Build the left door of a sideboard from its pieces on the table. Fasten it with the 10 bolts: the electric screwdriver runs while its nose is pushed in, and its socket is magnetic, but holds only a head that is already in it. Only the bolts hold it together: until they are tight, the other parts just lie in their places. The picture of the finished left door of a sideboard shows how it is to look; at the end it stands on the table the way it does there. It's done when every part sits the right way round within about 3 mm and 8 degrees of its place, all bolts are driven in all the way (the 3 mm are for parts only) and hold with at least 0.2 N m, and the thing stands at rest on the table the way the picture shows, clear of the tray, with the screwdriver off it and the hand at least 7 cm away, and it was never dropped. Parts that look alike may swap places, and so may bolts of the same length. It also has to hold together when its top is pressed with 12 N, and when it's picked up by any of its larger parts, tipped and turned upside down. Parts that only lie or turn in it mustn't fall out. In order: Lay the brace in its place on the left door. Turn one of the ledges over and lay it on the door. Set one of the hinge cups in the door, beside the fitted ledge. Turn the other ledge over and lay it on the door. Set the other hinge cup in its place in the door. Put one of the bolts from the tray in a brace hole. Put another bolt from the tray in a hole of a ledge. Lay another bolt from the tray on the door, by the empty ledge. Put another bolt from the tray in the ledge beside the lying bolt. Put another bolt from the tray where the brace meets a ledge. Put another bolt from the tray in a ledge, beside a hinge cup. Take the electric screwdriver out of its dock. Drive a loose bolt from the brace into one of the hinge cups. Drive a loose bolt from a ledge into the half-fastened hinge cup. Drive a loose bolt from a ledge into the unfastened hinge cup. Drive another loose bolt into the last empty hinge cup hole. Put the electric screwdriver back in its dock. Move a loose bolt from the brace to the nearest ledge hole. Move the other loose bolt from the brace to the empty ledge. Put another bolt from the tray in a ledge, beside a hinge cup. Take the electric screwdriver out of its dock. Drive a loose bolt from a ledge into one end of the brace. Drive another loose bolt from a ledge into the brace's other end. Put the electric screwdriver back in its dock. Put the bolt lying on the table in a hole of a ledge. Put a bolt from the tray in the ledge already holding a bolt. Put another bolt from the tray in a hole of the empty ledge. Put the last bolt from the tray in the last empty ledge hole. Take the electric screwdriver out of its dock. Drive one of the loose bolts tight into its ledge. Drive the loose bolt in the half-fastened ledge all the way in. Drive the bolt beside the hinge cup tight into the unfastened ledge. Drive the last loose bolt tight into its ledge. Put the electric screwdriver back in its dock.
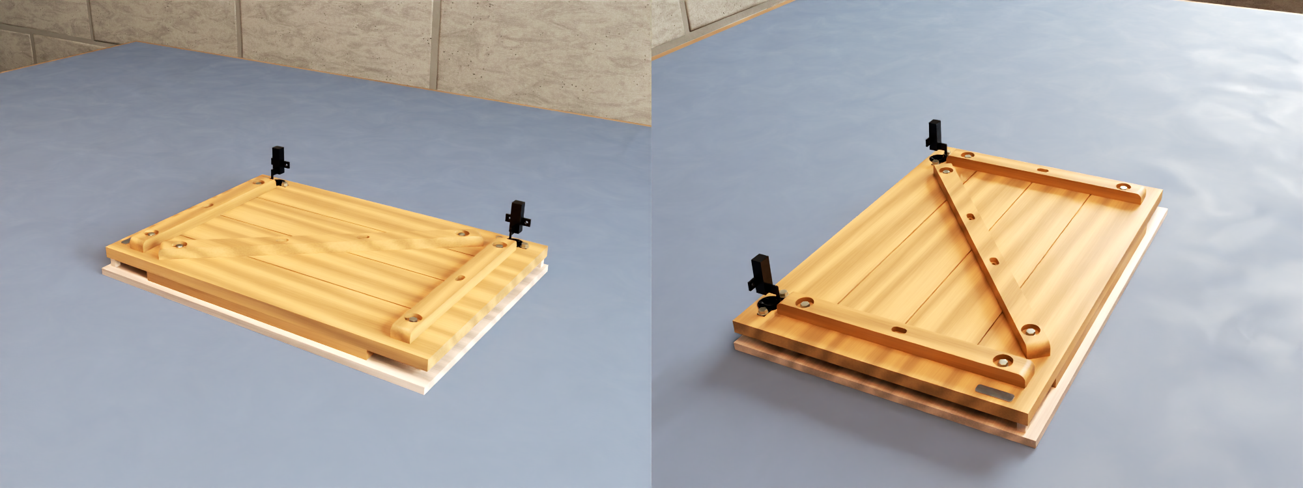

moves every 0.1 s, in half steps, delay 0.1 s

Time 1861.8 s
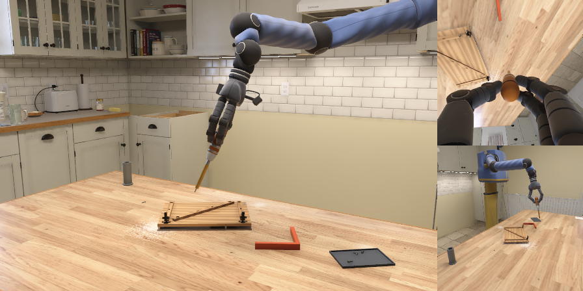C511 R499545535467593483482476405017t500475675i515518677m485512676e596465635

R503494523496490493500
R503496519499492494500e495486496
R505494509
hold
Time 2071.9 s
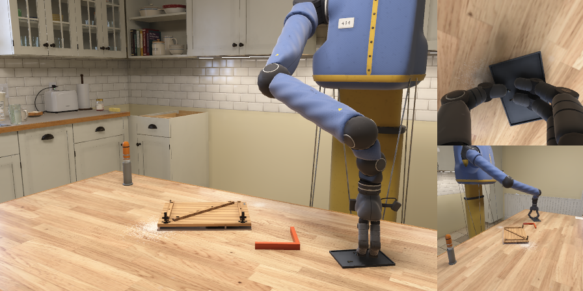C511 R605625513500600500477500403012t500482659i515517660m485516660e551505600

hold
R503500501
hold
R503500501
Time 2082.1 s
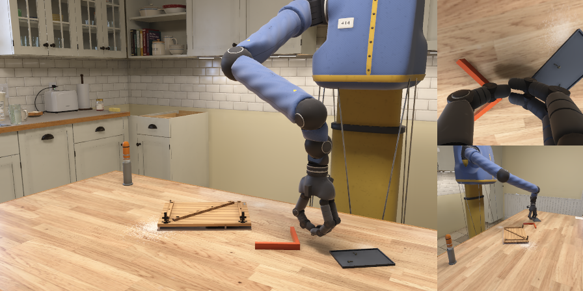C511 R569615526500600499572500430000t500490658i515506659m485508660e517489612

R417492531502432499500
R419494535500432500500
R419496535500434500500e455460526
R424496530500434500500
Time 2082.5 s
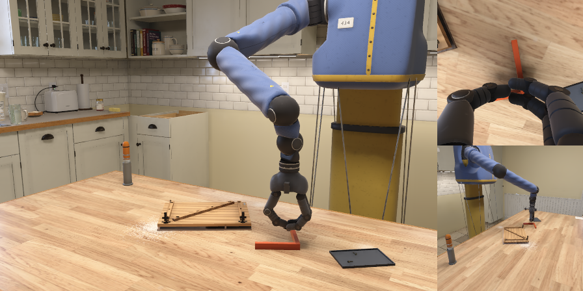C511 R552614531501600500595499470000t500490658i515506659m485508660e505480620

R424494528500432500500
R424494530501432502500
R423494533500434500500
R418492533500434500500e467458525
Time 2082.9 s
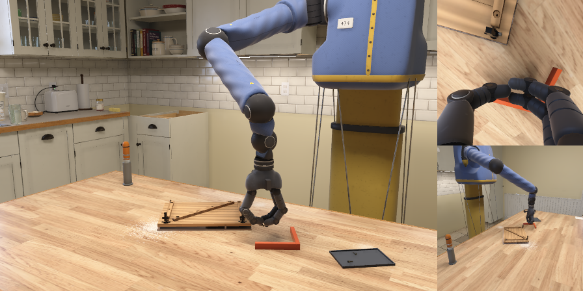C511 R532614539500600500596500527000t500490658i515506659m485508660e497471625

R415492532500432500500
R415490530500432500500
R415492532500432500500
R417490531498434501500m500499500
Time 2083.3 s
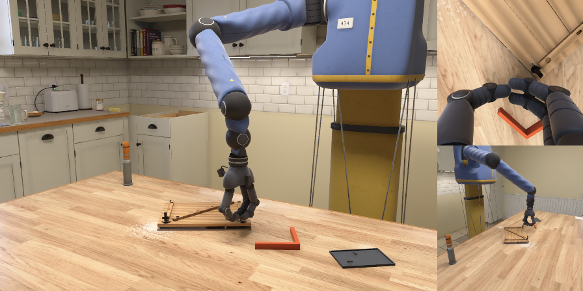C511 R513613546501600500570499571000t500490658i515506659m485508660e489462631

R418486533498434501500e481460516
R419486535501432502500
R420486532501432502500e482486527
R422492531500432500500
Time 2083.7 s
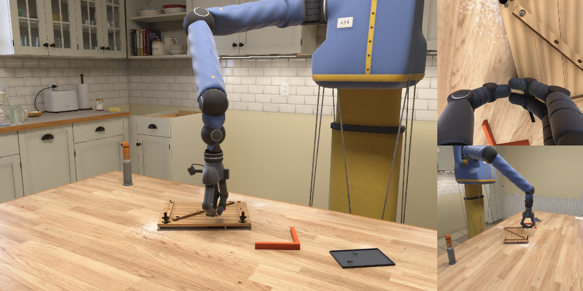C511 R495611553500600500525500597000t500490658i515506659m485508661e485452635

R420494532500434500500e483504533
R418492528498434501500e486504527
R423496533500432500500e488510526
R426490527501432502500e490514525
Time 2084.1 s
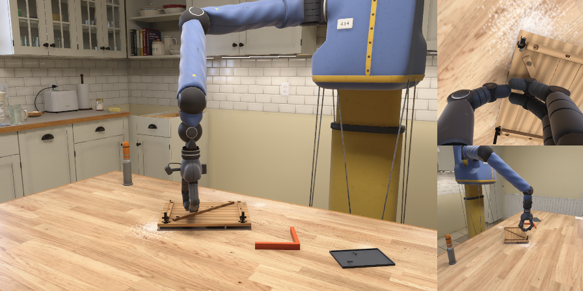C511 R479610559501600500480500598000t500490658i515506659m485508661e480451643

R440494527501438502500e493514519
R452494521498444501500
R461498516498456501500e499512507
R469498515501470502500e501522506
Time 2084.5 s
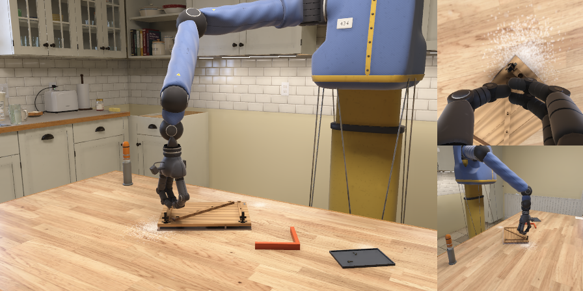C511 R464609565501600500436500577000t500490658i515506659m485508661e477451648

R475502512501484502500m500498499
R479508508
R486518507
R495522503
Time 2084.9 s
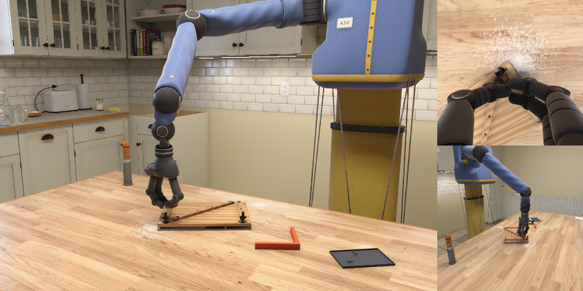C511 R456611568500600500422500562000t500490658i515506659m485508661e477453650

R501518502
R502506499
hold
hold
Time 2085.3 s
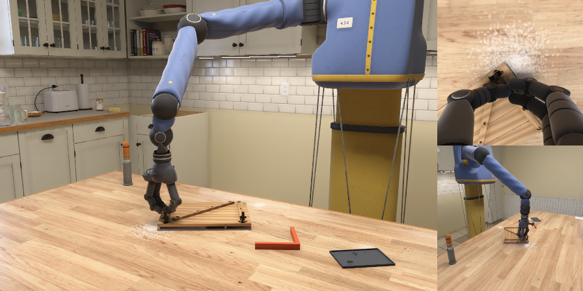C511 R454615568500600500422500563000t500490658i515506659m485508661e478457649

hold
hold
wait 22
R503498501
R504502500
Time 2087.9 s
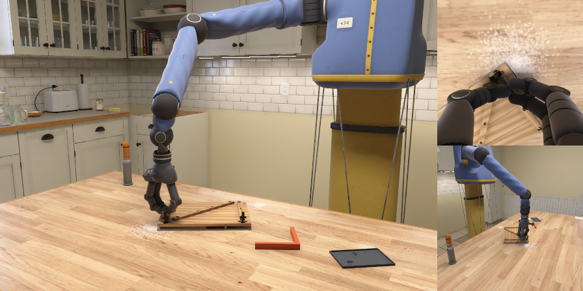C511 R454615568500600500422500563000t500490658i515506659m485508661e478457649

R504506500500498500500
R504506500
R503504501
hold
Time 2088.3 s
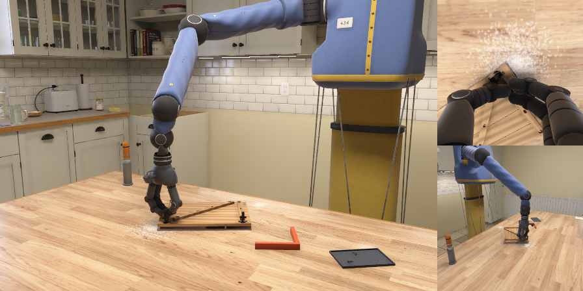C511 R455617568500600500421500562000t500490658i515506659m485508661e479458648

R503498501
hold
hold
hold
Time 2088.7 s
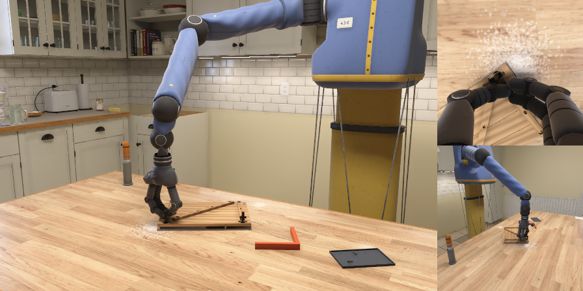C511 R455617568500600500421500562000t500490658i515506659m485508661e479458648

hold
hold
hold
hold
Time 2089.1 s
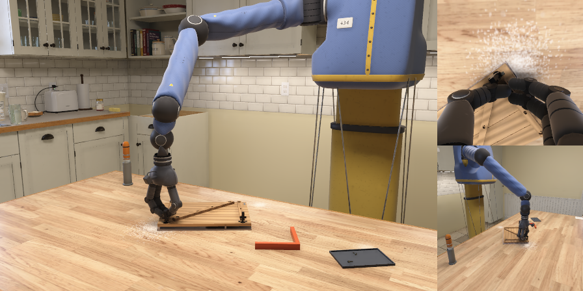C511 R455617568500600500421500562000t500490658i515506659m485507660e479458648

hold
hold
R502494504
hold
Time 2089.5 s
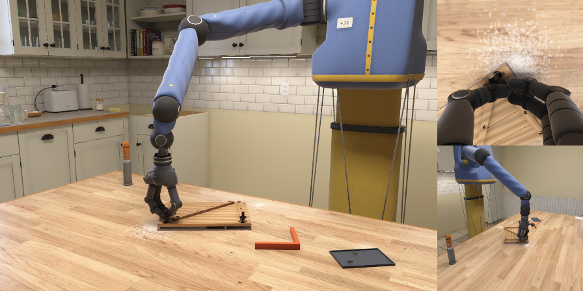C511 R455617568500600500421500562000t500491658i515506659m485507660e479458648

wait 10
Rt500498500i500502501m500502500
Rt500495500i500506501m500506500
Rt500492501i500510501m500509500
Rm500508500
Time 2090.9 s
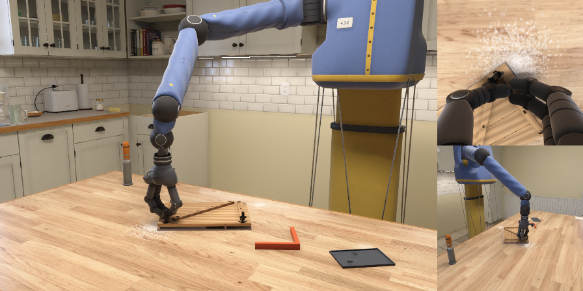C511 R455617568500600500421500562000t500488658i515509660m485510660e479458648

hold
Rt500498500
hold
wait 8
R503490501
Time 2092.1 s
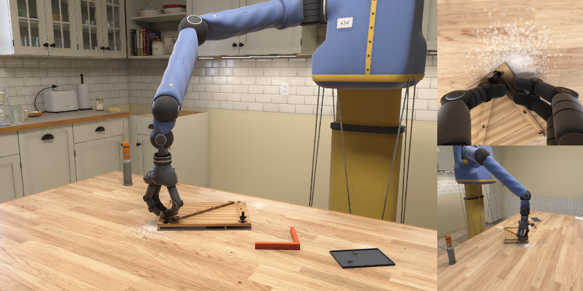C511 R455617568500600500421500562012t500482659i515516660m485516660e479458648

R504476503
R509468509
R518466518
R522472523
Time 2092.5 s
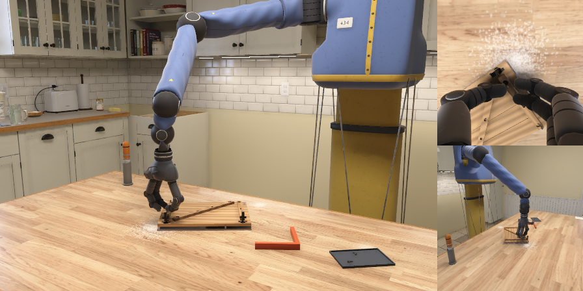C511 R456613570500600500421500562012t500482659i515516660m485516660e477455651

R522482523
R519490517
R510494506
hold
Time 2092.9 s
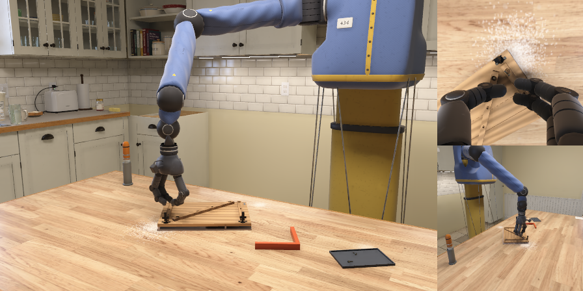C511 R460610574500600500421500562012t500482659i515516660m485516660e474451656

hold
hold
hold
hold
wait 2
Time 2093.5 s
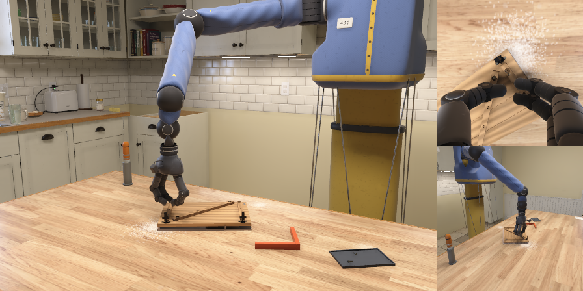C511 R459610573500600500421500562012t500482659i515516660m485516660e474451656

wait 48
R499502494500508500500
R493512486500518500500
R488518479500524500500
R487520477500528500500
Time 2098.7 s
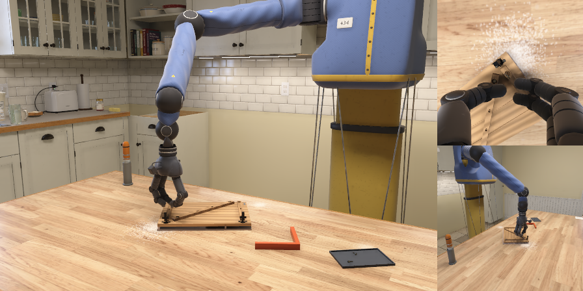C511 R459611572500600500424500565012t500482659i515516660m485516660e475454654

R491518482498522501500
R498516492
R501506497498502501500
hold
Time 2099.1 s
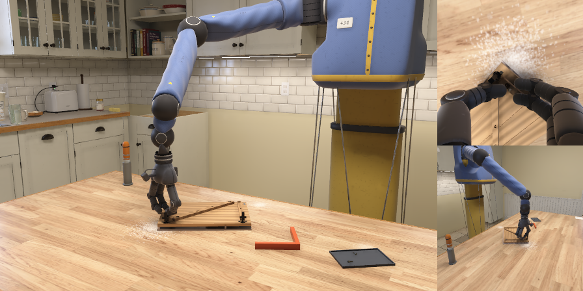C511 R456616568501600500437500577012t500482659i515516660m485516660e478459651

hold
hold
hold
hold
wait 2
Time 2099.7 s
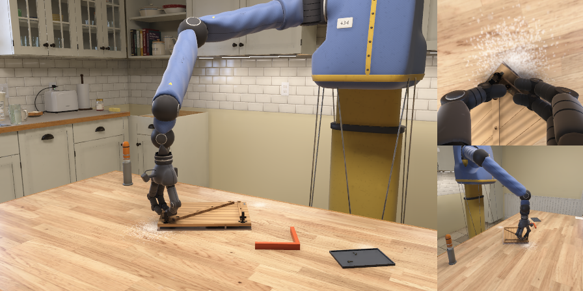C511 R456616568501600499437501577012t500482659i515516660m485516660e478460651

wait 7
R503498501
R502500504
hold
R502498504
R504500503
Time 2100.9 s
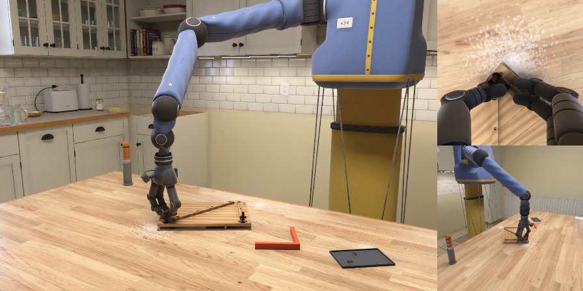C511 R456617568501600499437501577012t500482659i515516660m485516660e478460651

R503500501
R503500501
R504500503
R504500503
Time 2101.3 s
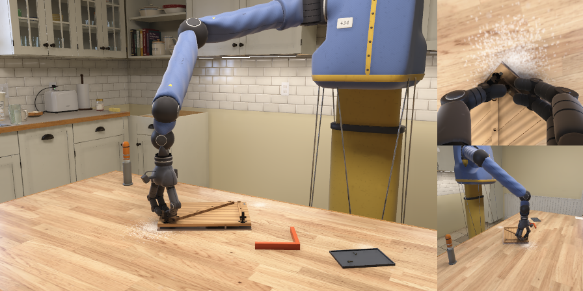C511 R456618568501600499437501577012t500482658i515516660m485516660e478460651

R503496501
hold
hold
hold
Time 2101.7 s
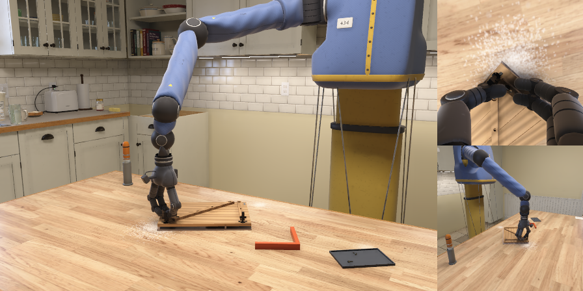C511 R456618568501600499437501577012t500482659i515516660m485516660e478460651

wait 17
R500494500
hold
hold
hold
hold
hold
hold
hold
hold
hold
hold
hold
hold
hold
hold
hold
hold
R503494501
hold
R503494501
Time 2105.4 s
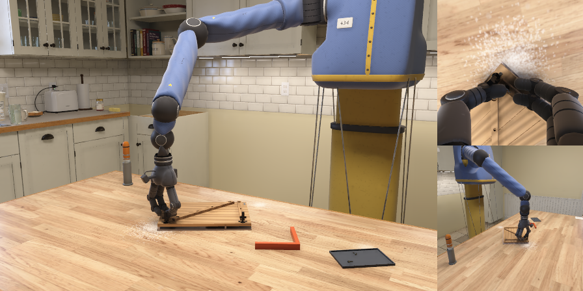C511 R455617568501600499437501577012t500482659i515516660m485516660e478460651

hold
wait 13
R504496503
hold
hold
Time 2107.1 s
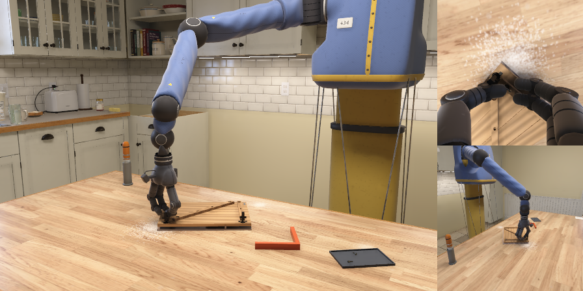C511 R456617568501600499437501577012t500482659i515516660m485516660e478460651

hold
hold
hold
hold
hold
hold
hold
hold
hold
hold
hold
hold
hold
hold
hold
R501494502
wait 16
Rt500506500i500495500m500495500
hold
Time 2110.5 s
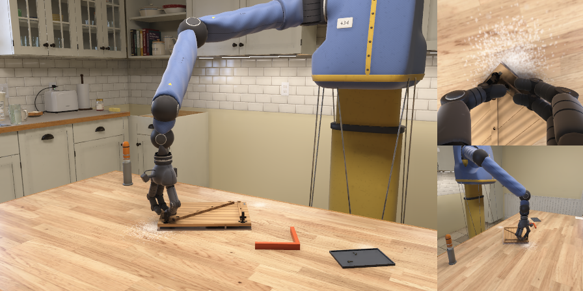C511 R455617568501600499437501577012t500482659i515516660m485516660e478460651

Ri500495500m500495500
Rt500504500i500495500m500495500
Rt500503500i500495500m500495500
Rt500504500
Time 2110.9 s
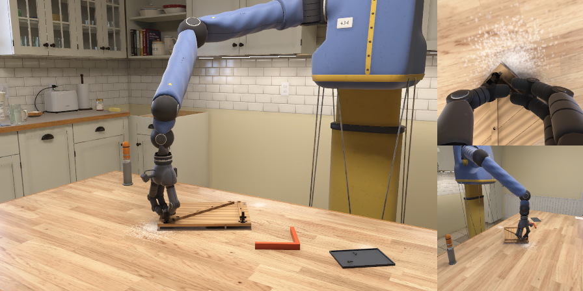C511 R455617568501600499437501577000t500489659i515510660m485510660e478460651

Rt500501499i500499499m500499499
Rt500503498i500497498m500498499
Rt500503498i500497498m500497499
Ri500497499
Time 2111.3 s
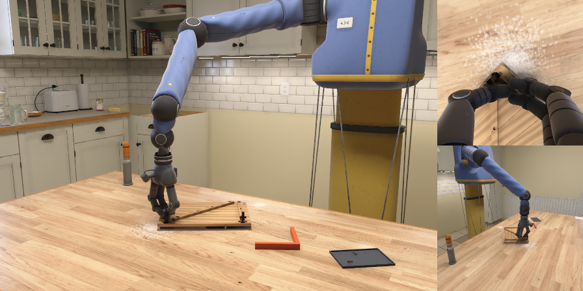C511 R455617568501600499437501577000t500492658i515507659m485507659e478460651

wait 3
Rt500501499m500499499
Rt500497500i500503500m500504500
Rt500492501i500509501m500509501
Rt500490501i500511501m500510501
Rt500493501i500508501
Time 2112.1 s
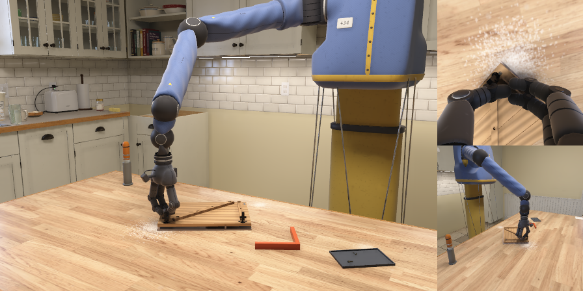C511 R455617569501600499437501577000t500489658i515508659m485509659e478460651

hold
hold
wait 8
R503494501
R505484502501500502500
